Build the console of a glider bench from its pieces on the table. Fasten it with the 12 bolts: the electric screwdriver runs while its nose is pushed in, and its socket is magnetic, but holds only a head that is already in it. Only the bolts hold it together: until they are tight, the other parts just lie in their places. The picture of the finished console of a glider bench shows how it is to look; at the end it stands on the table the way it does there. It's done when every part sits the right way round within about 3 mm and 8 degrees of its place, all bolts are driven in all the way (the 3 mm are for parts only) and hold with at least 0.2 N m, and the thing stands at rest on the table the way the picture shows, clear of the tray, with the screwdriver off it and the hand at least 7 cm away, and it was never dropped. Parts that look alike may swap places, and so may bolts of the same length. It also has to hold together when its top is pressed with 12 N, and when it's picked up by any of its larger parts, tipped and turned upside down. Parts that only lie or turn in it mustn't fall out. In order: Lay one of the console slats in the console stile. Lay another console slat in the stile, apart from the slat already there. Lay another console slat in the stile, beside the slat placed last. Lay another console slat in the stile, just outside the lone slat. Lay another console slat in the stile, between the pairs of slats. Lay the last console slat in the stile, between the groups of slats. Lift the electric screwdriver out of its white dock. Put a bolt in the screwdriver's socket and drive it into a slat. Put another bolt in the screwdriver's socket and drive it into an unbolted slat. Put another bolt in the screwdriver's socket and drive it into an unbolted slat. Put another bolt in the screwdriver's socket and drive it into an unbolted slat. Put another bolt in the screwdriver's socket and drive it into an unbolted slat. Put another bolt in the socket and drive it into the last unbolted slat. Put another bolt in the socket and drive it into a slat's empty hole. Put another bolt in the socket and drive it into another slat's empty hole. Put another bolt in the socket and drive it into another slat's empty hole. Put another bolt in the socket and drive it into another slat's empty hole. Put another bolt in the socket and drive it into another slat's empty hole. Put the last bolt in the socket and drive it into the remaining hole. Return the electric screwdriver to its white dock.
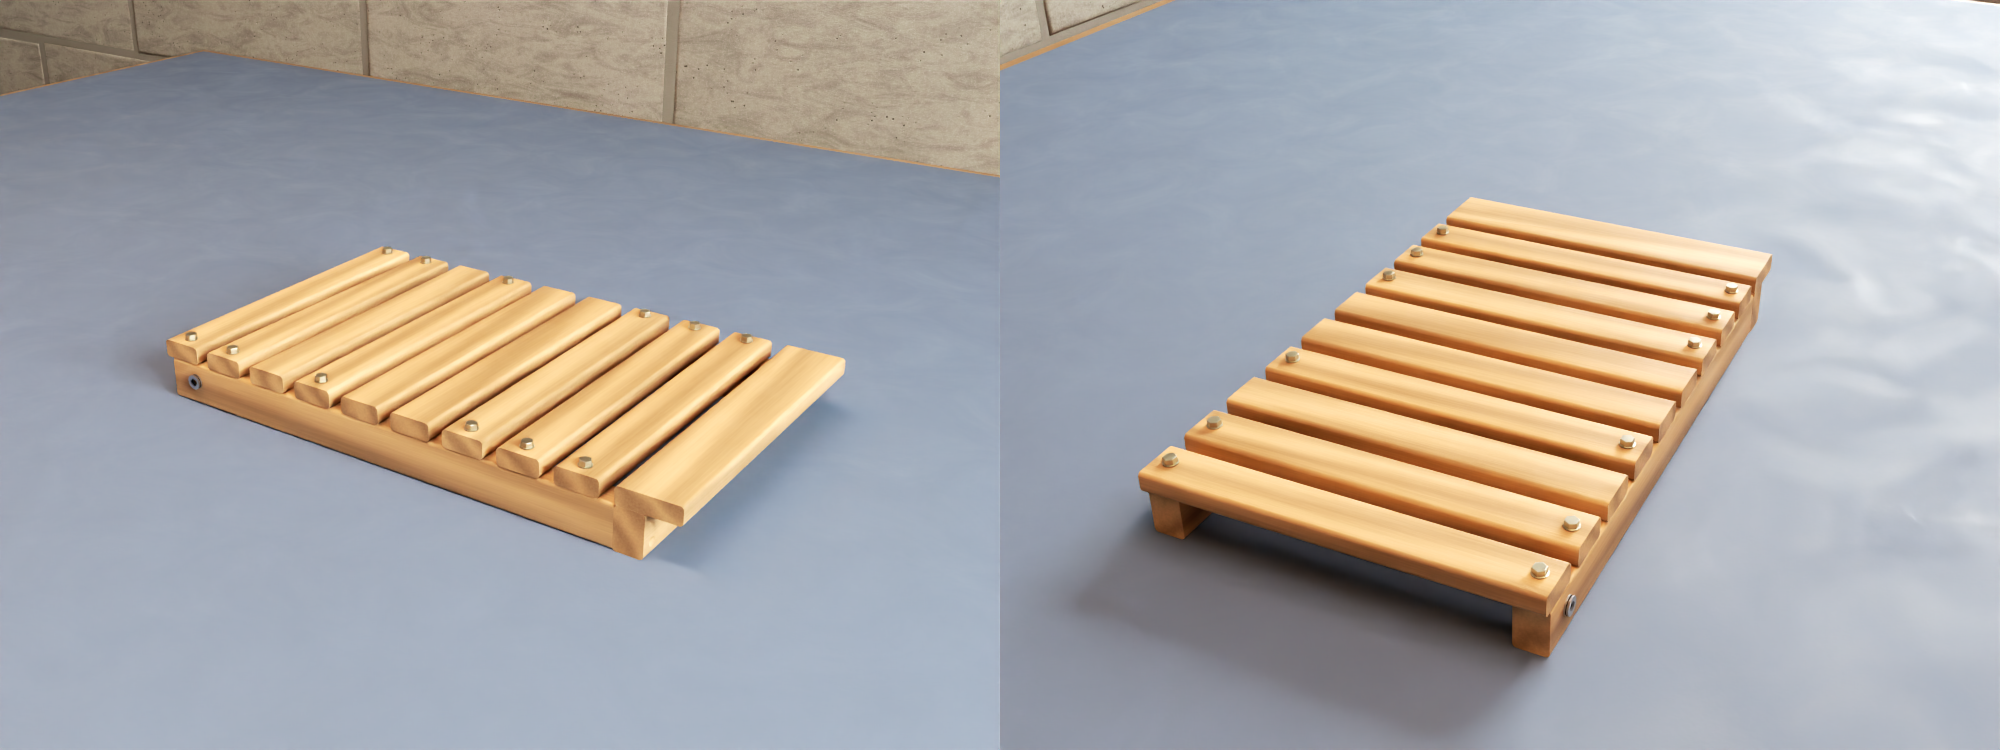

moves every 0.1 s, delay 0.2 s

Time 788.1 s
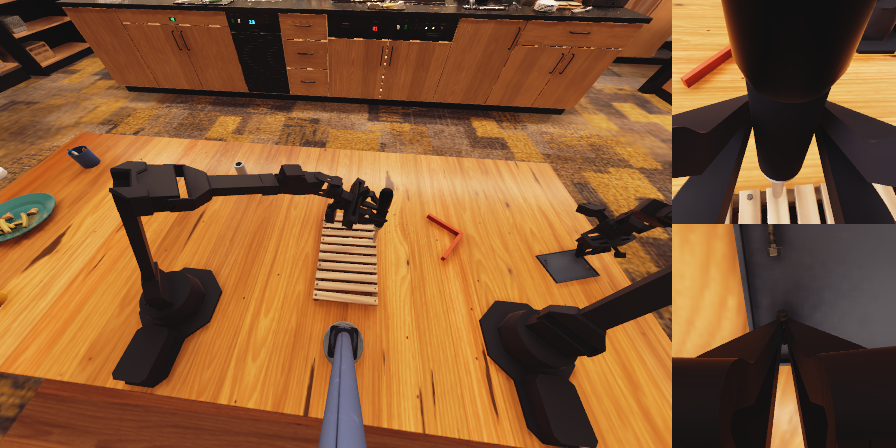C554 R696662341498600501401498487002 L534620348588543478473507404029

R504461505
R503469504
R502480503502500498500
R502487503
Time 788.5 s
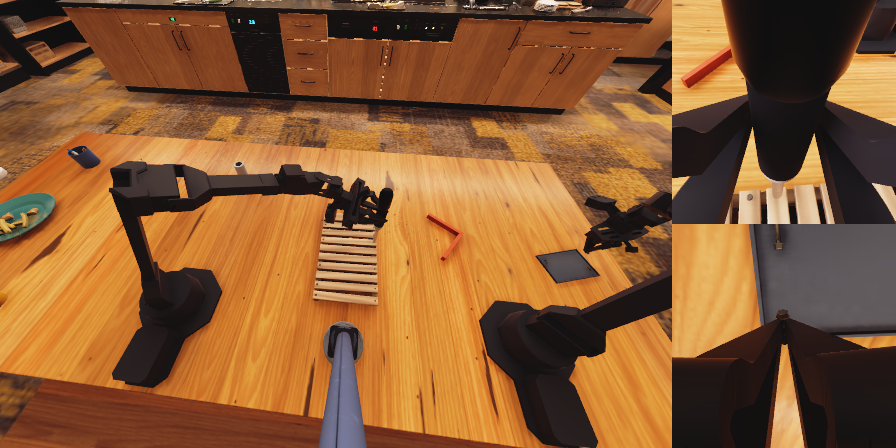C554 R696653341498600501401498487002 L534620348588543478473507404029

hold
R503490504
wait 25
R503489504
R504481504 L502484500500500497500
R505471504503500497500 L502491499500499498500
R505457504 L503493498
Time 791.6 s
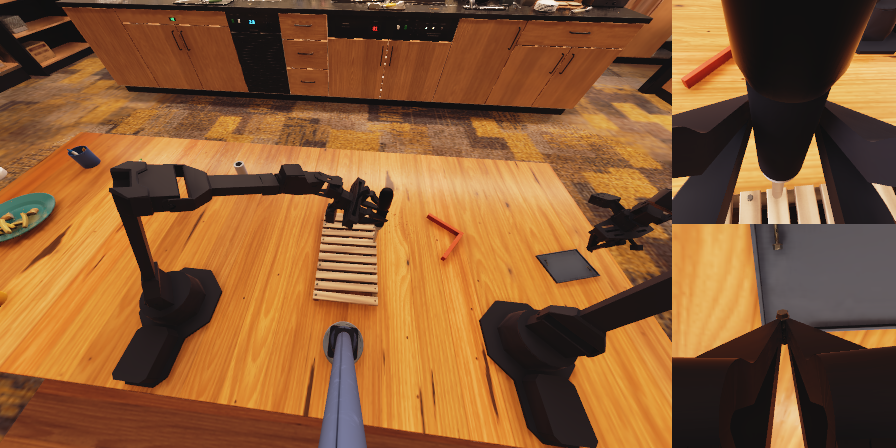C554 R696651341498600501401498487002 L534620348588543478473507404029

R503446505504501496500
R496442510505506497500 L502493498
R487444516506513498500
R475457524507522499500 L501493499499500498500
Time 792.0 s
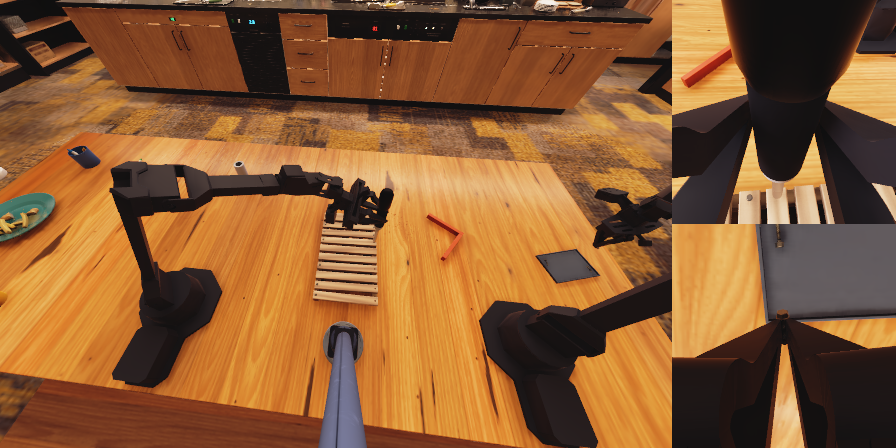C554 R696644341498600501401498486002 L535621348588543479473507404029

R465471530508529501500 L501495498499500499500
R460482533509533502500 L500498497
R457488531509535504500 L500502497499501500500
R457490530509536505500 L499504496500501501500
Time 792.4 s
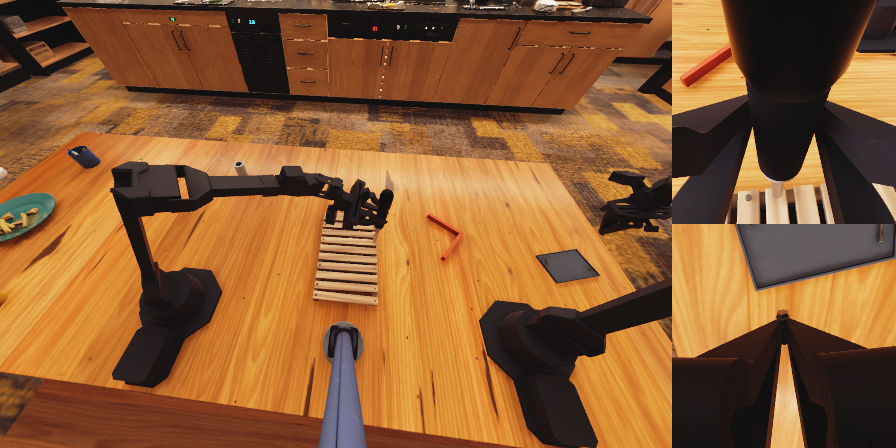C554 R690633346498600506400497509002 L535621348588543479473507404029

R458490528509536506500 L499507495
R458490527509536507500 L499507495500501502500
R457490525508535508500
R456491523507535509500
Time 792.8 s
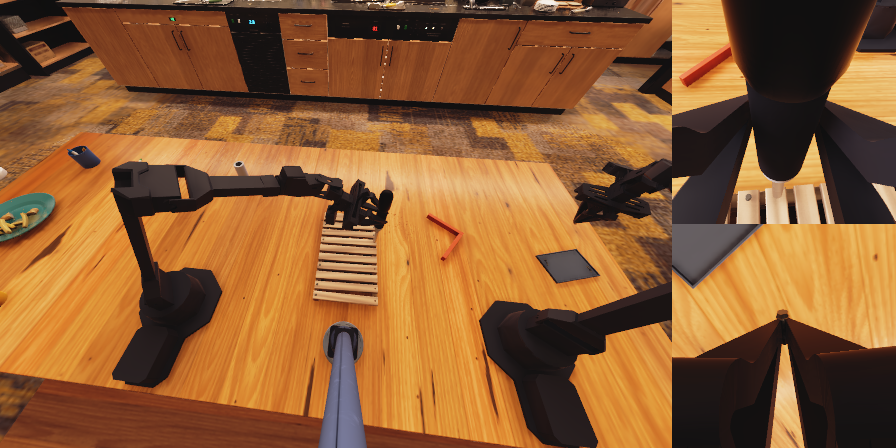C554 R676633356495599514413489549002 L535621347588543478473507404029

R455491521507535510500
R455492518506535511500
R455492516506534512500
R455492514505534513500
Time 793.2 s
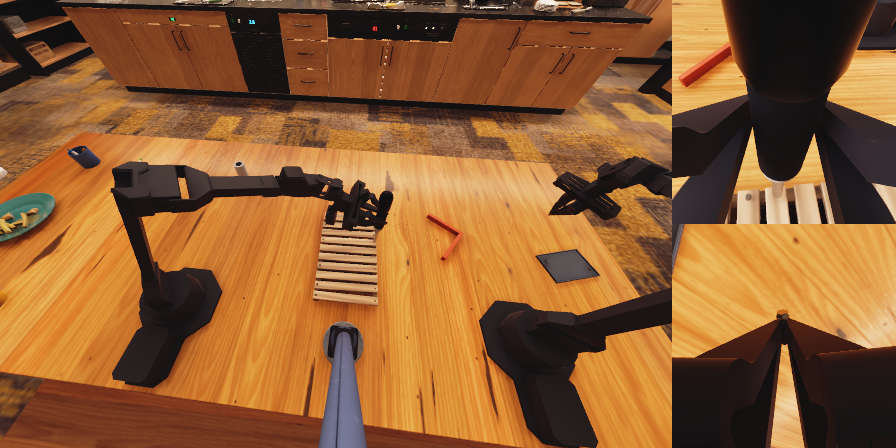C554 R663633363492597521442478579002 L535622347588543478472508404029

R456492512504534514500
R456492510503534515500
R457493509502534516500
R455494507502533517500 L498506496
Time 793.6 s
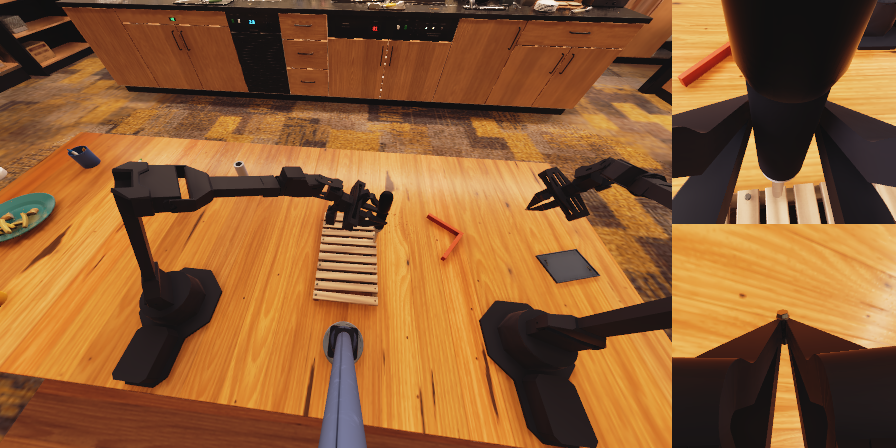C554 R648633367487595527482471594002 L535622347587543478472508404029

R453494505501533517500
R450494503500532518500 L498505498
R448493501499532519500 L498505499498499501500
R447493499498531519500 L498505500
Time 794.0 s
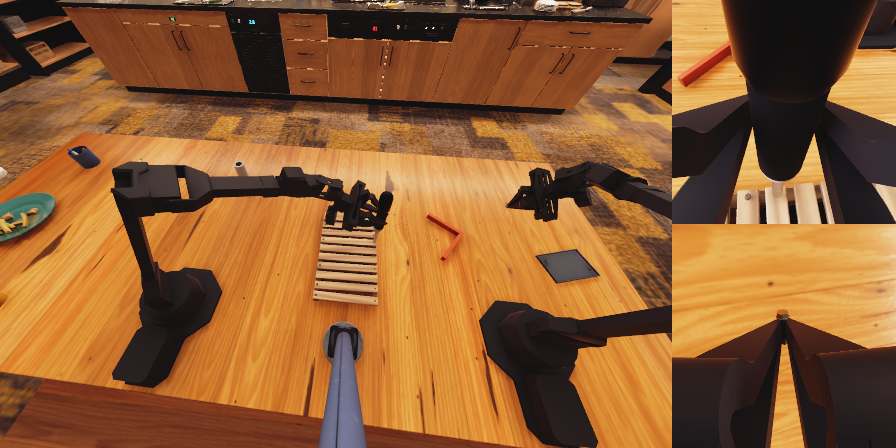C554 R634634369481593532526473593002 L534622347587543478472509404029

R446494496497531520500 L498505501
R443494493495530521500 L498505502
R440494489494529522500
R437494485493526521500 L498506502499499502500
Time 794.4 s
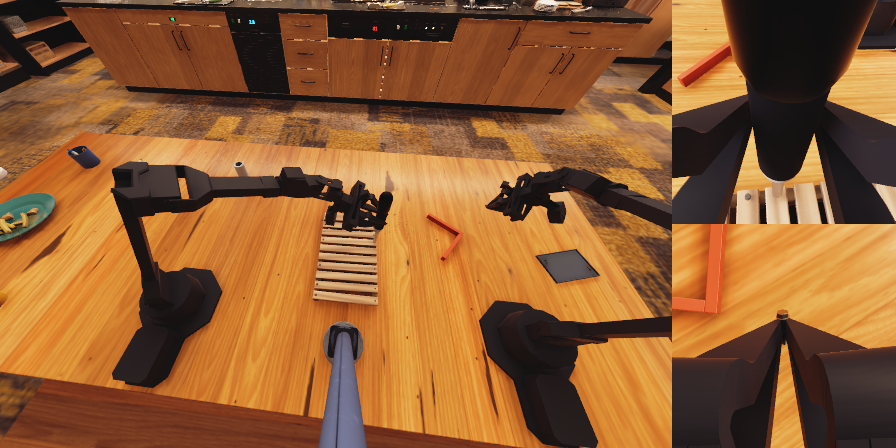C554 R618634369474590536563488577002 L534622347588543478472509404029

R434494482492522520500 L498507501
R433494477492516518500
R434494474493510515500
R436493470495502511500 L498507501
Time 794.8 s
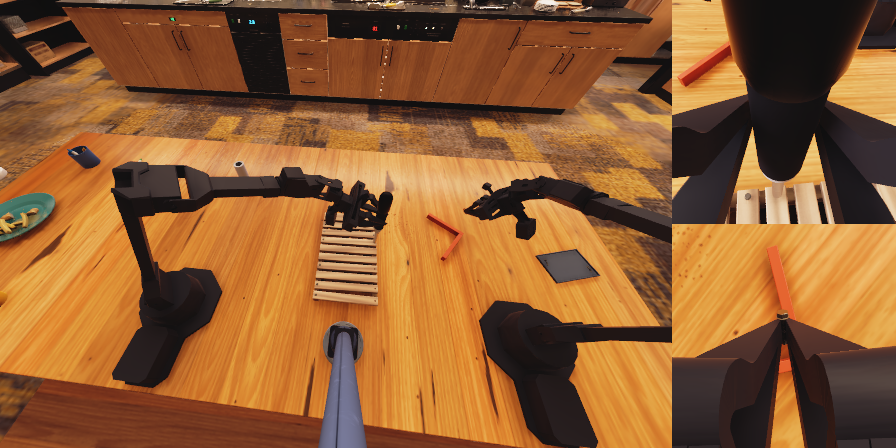C554 R598635364465587536584512553002 L534622347588543478472508404029

R438493467497495508500
R439494464499487505500
R440495463500482503500
R440495462501479502500
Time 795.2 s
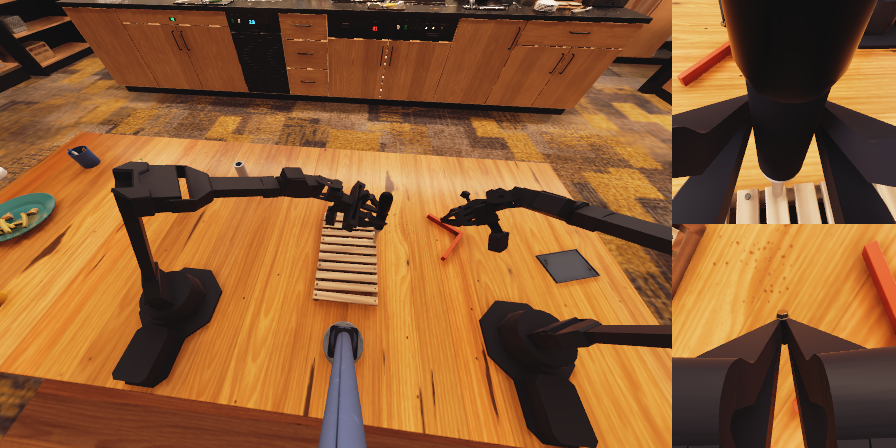C554 R578635355456585530585528545002 L534622347588543478472508404029

R441495462501479502500 L498507502
R440497462501479502500
R440498462501480502500
R439500461501480501500
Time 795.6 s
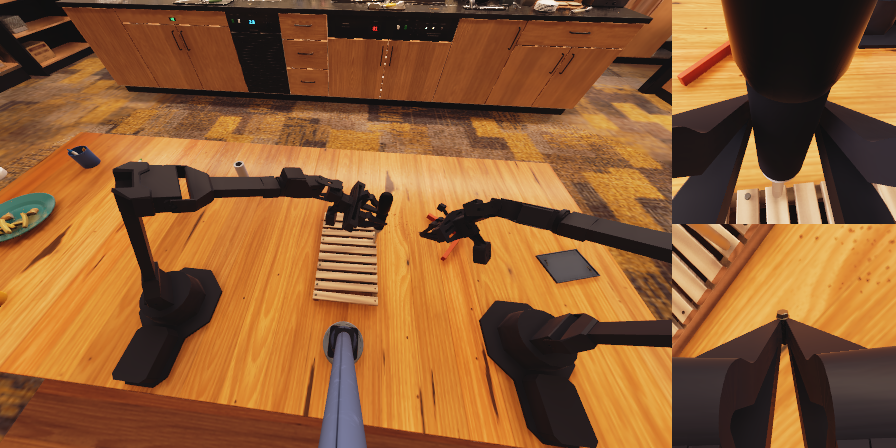C554 R559636342449584518573530562002 L534622347588543478472509404029

R439501461501481502500
R438504463502483502500
R438506465502485502500 L498507502
R441509469501487502500
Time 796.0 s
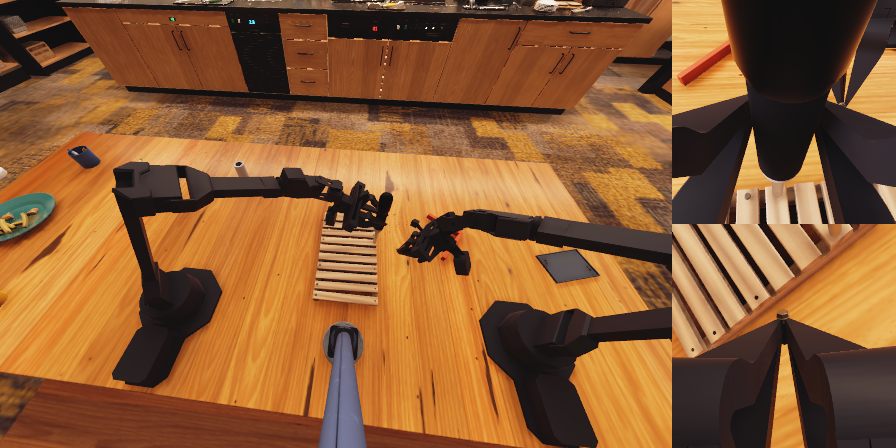C554 R541637328446584506557531576002 L535623347588543478472508404029

R448513472501489502500 L498507502
R465518483501492501500 L498507502
R482522494501496501500
R493519504
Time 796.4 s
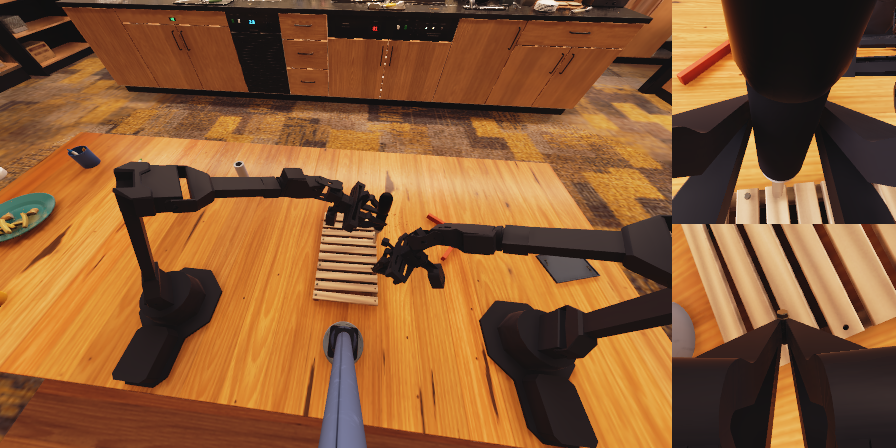C554 R524642317446584497544531585002 L535623347588543478472508404029

R497515508 L498507502
R500510507500502501500
R500506505
R500503504
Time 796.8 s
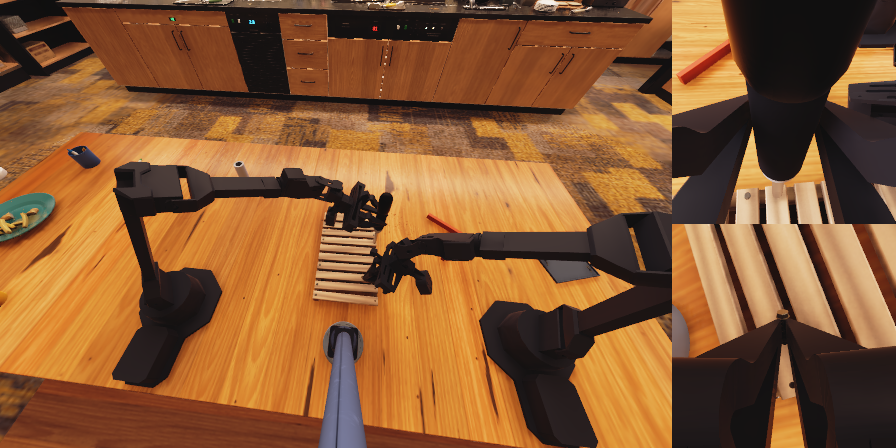C554 R520649315446584495539530587002 L535623347588543478472508404029

R500502503
R500501503
R500501503
hold
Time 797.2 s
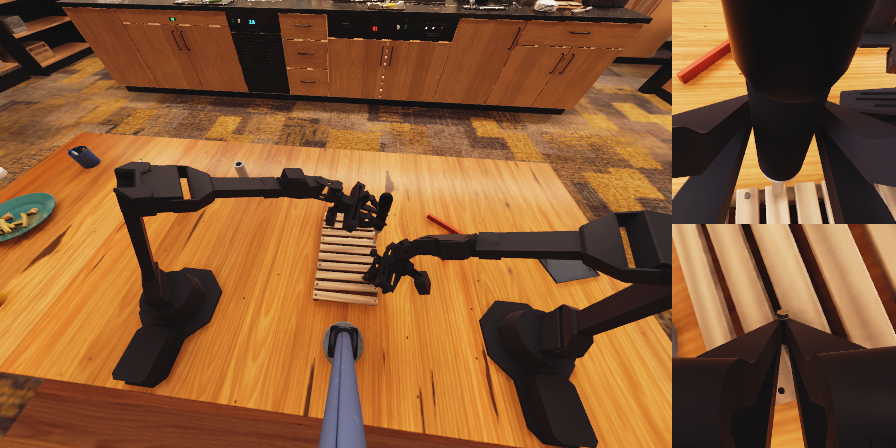C554 R520651316446584496540530586002 L535623347588543478472508404029

hold
R499500503
hold
R500500503
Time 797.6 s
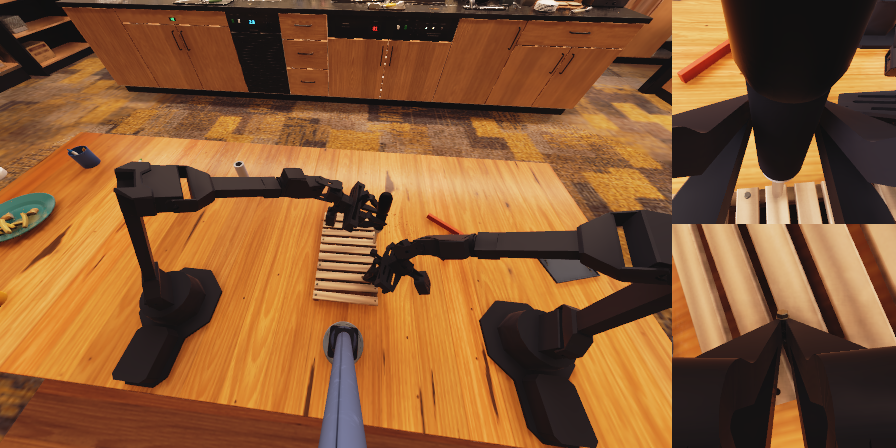C554 R520652317446584496540530586002 L535623347588543479473507404029

hold
R500499503
R499499502
R500500501
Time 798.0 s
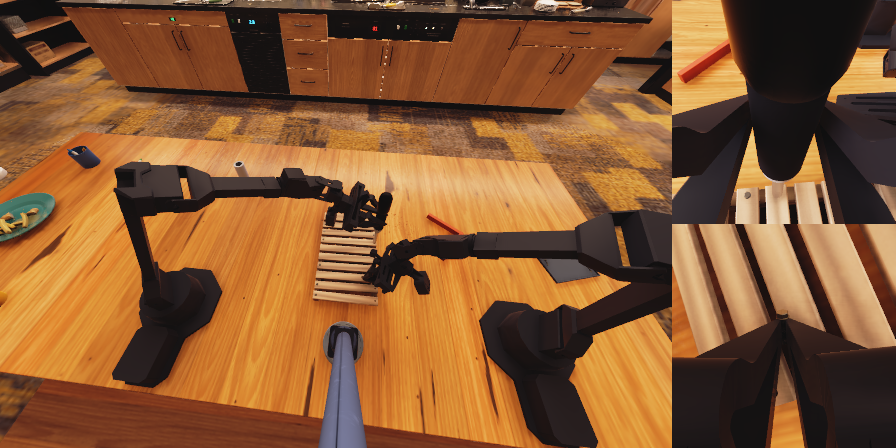C554 R520653317446584496540530586002 L535623347588543478473507404029

R500501501
R501501500500500500500
R502502500
hold
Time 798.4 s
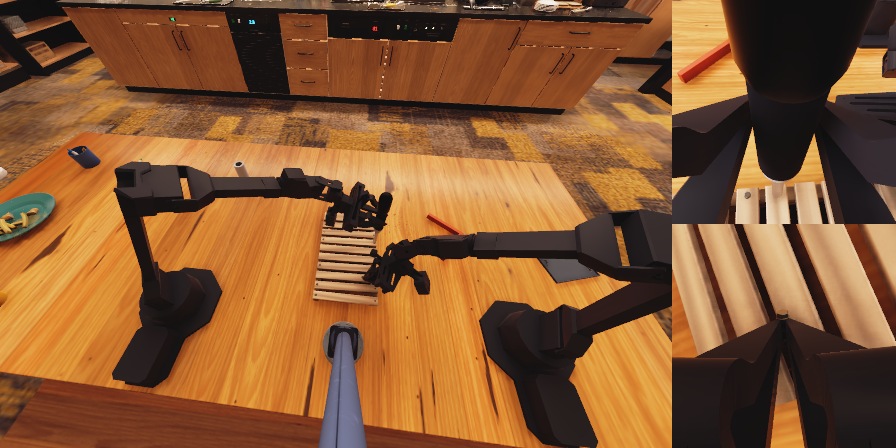C554 R520653317446584496540530586002 L535623347588543478473507404029

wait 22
L498504501
L499493501500500500500
L500479501501500498500
L501465501502500496500
L502452500503500493500
L501441500
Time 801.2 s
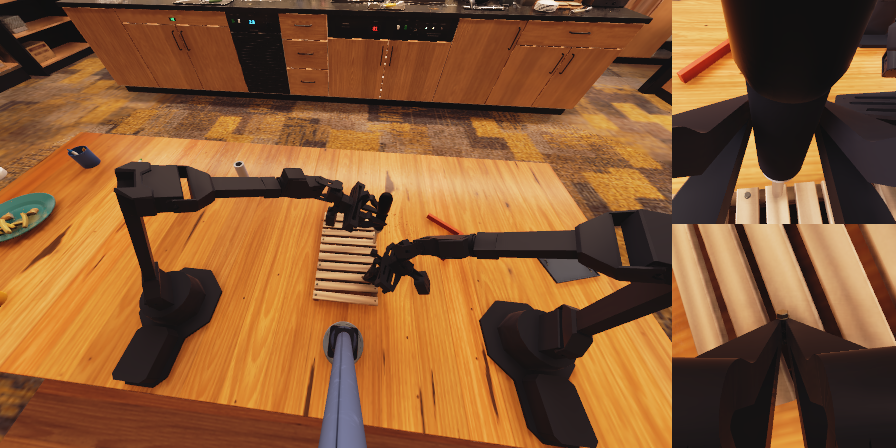C554 R520653317446584496540530586002 L535623347587543478473507404029

L500429499
L500418498
R502500500 L500417495
R498487500500500501500 L501427491504502493500
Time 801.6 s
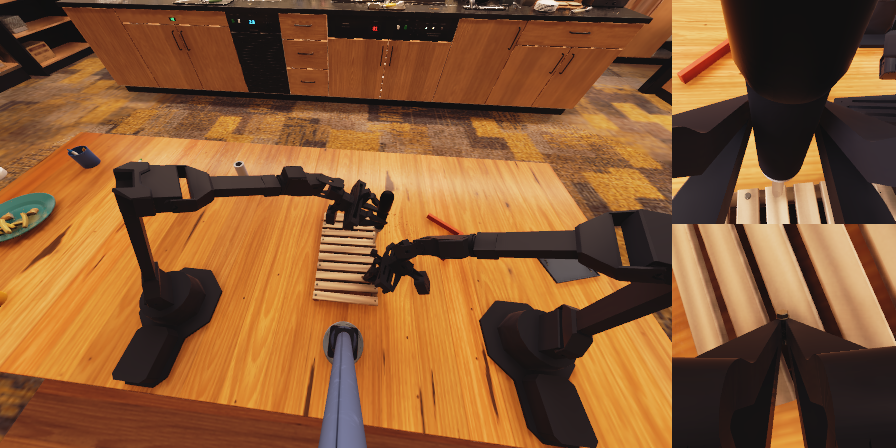C554 R520653317446584496540530587002 L535620347587545478473506404029

R495472501501500503500 L502432486504504494500
R503464498499495505500 L503433482504505493500
R511459496499489508500 L503433480504505493500
R522462493497482513500 L502432480503505493500
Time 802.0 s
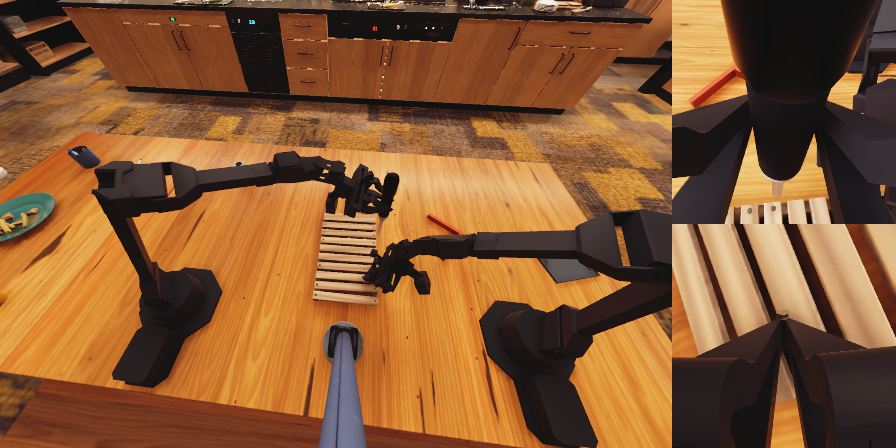C554 R521652317447585495541531586002 L535606346587543478473507404029

R528468490495479517500 L501432480503504493500
R526471490495478523500 L500432479503504493500
R519471492496480529500 L499433477503504493500
R512474499498484533500 L497435476503504493500
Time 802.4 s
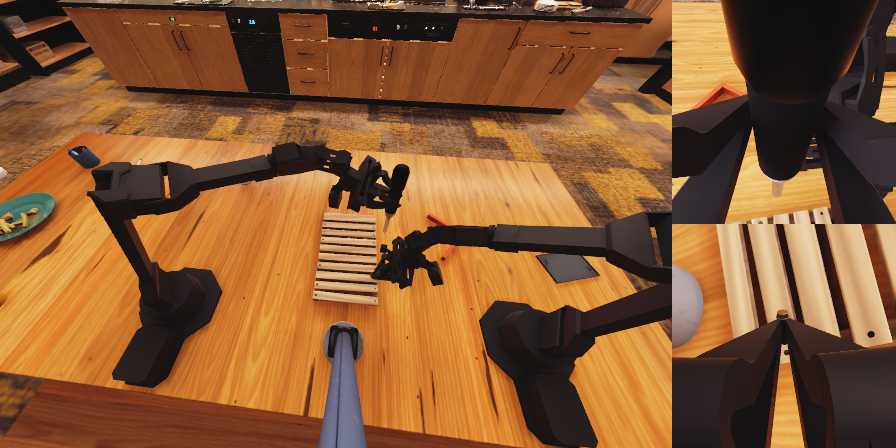C554 R526644314441579483521535591002 L537597341586543474468506406029

R507476506500489536500 L496438476
R504477516503496537500 L495443479504503494500
R504480524506501537500 L495449482
R507479532510507536500 L494459486503502494500
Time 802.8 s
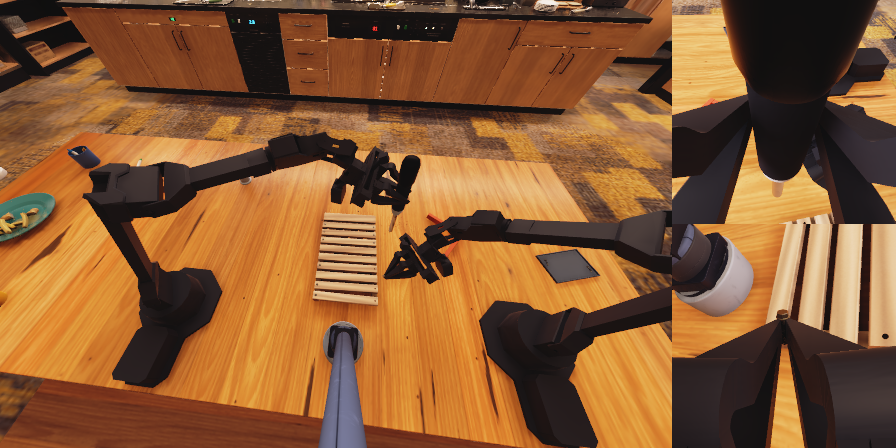C554 R532637313425557467487537592002 L538588335585543471465506407029

R510478536513511534500 L493468490502501494500
R512477536513513529500 L493471493501500494500
R511475534512513523500 L493471495
R507470528510510516500 L495473497
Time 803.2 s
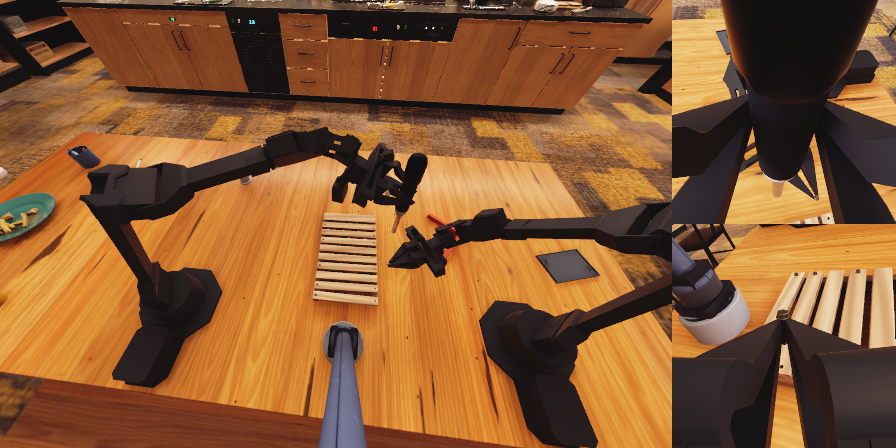C554 R534632321408527473477518596002 L539584332584544469463507408029

R501466522507506510500 L496474498501500495500
R497468515 L496475498
R495468511
R496475508504500503500
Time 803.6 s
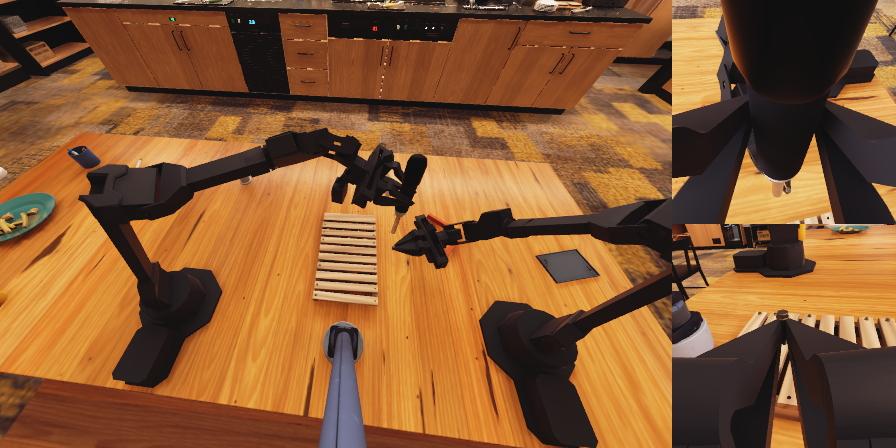C554 R537626330402511486486504599002 L538584332584544469463507407029

R497481506
R498484505
R498486504
hold
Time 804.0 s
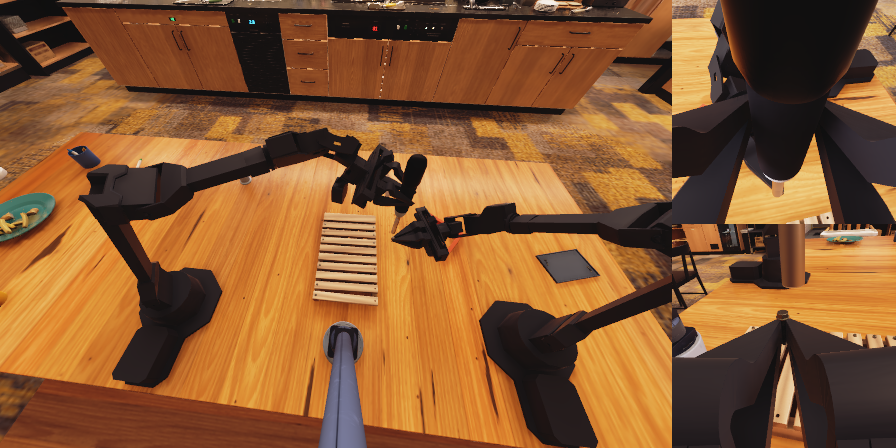C554 R536620333401510486487503599002 L538585331584545469463507408029

hold
R499490502
R499492501502500501500
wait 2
R499492500
hold
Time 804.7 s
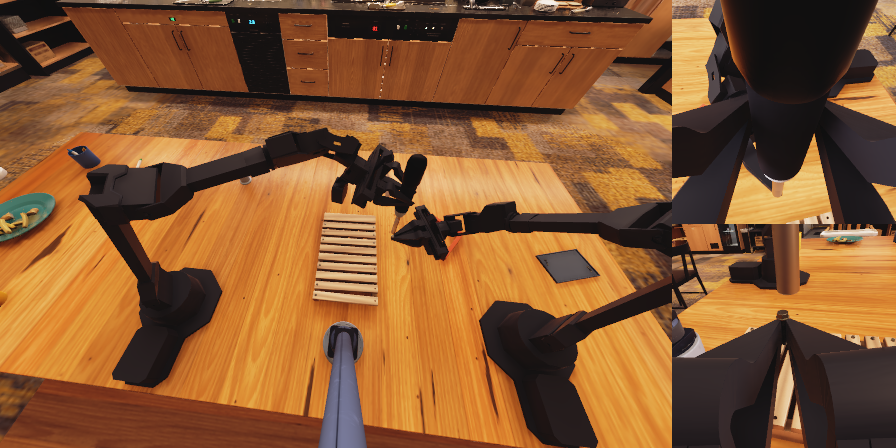C554 R536620333401510486486503599002 L538584331584545469462507408029

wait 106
R499489502502500502500
R499484503503500502500
R498481504
R499479504504500503500
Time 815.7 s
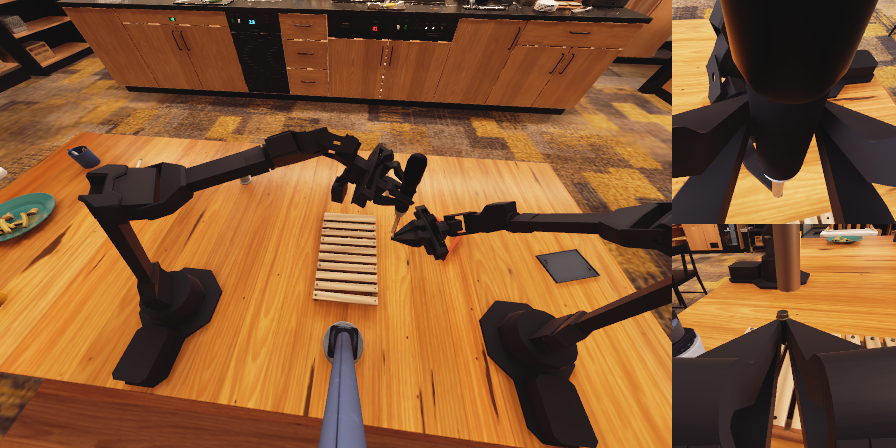C554 R536619333401510486487503599002 L538584331584544469462507408029

R499481504
R499483504
R499481503503500503500 L497480499
R498476503504500505500 L496484498501500497500
